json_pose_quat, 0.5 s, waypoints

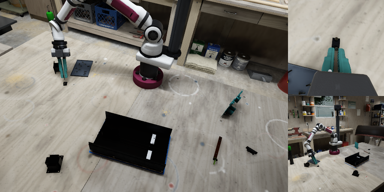R 214 -391 798, 40 23 -89, 51 -86 1, 6. Camera 760 214 1432, -67 -20 -72, -36 93 8
{"arm": {"position": [0.214, -0.391, 0.798], "rotation": [0.058, -0.937, -0.259, -0.228], "gripper": 0.006}}

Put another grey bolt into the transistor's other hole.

{"arm": {"position": [0.216, -0.389, 0.783], "rotation": [0.063, -0.937, -0.258, -0.228], "gripper": 0.000}}
